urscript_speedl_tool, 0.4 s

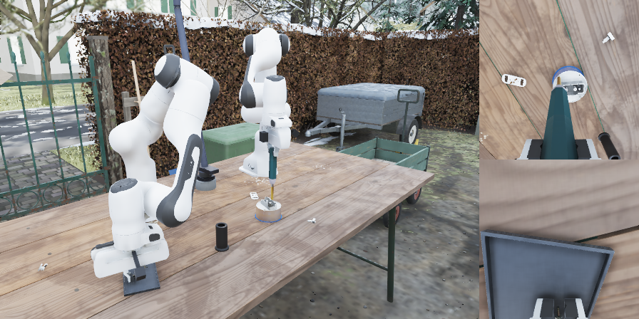R -303 609 834, 0 100 0, -88 0 -48, 9. L 128 370 1280, 0 100 -1, 35 -1 -94, 28. Camera 1387, 0 30 95, 100 0 0

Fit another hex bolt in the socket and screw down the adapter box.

speedl(in_tool([0.000, 0.000, 0.005, 0.00, 0.00, 0.00]), a=5) # right
rq_move(224) # right
speedl(in_tool([0.000, 0.000, 0.006, 0.00, 0.00, 0.00]), a=5) # left
rq_move(254) # left
